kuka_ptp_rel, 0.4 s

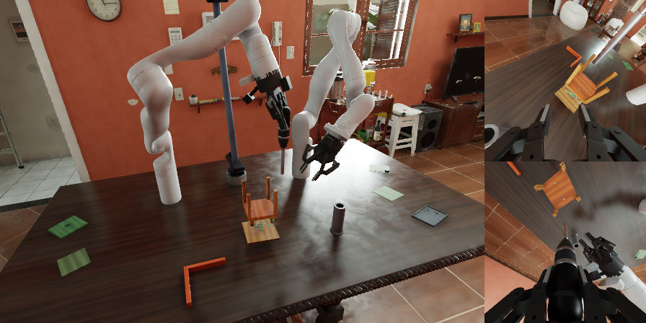R joints 8 50 -109 67 68 101 147, 434 61 429, 21 29 -94, -80 60 1, 36. L joints -34 20 -23 131 -67 49 112, 415 175 224, 24 -75 -61, -75 -55 37, 42. Camera 1140 -254 665, -87 22 -43, 27 96 -5

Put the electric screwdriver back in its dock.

R: PTP_REL {A1 15.72, A2 1.72, A3 9.40, A4 -16.56, A5 6.85, A6 1.19, A7 0.89}
R: GRIP(0.0)
L: PTP_REL {A1 -2.61, A2 -2.04, A3 7.89, A4 -1.38, A5 10.92, A6 3.72, A7 -22.31}
